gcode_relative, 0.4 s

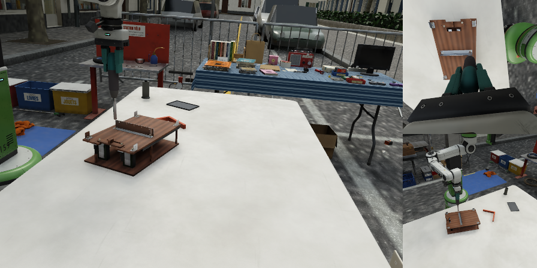R 644 -290 1054, 1 0 -100, -99 14 -1, 32. Base. Camera 1051 -1332 1266, -9 93 -36, 99 13 7

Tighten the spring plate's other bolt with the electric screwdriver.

G91 G1 X41.3 Y-5.4 Z16.5 A0.1 B0.1 C9.5 S0.0
